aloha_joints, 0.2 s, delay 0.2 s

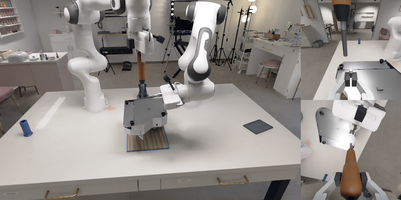R joints 26 2 12 93 0 85 -72, 513 -13 488, 0 1 -100, 95 33 0, 35. L joints -35 9 52 138 96 69 35, 500 48 284, -1 -99 -11, -100 1 -1, 2. Camera 1289 -27 695, -88 6 -47, 7 100 -2
[-0.607, 0.165, 0.912, 2.410, 1.671, 1.207, 0.603, 0.03, 0.451, 0.031, 0.205, 1.630, 0.001, 1.479, -1.249, 0.43]

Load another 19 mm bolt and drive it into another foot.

[-0.559, 0.194, 0.933, 2.381, 1.713, 1.144, 0.599, 0.07, 0.469, 0.059, 0.232, 1.532, -0.007, 1.552, -1.482, 0.31]
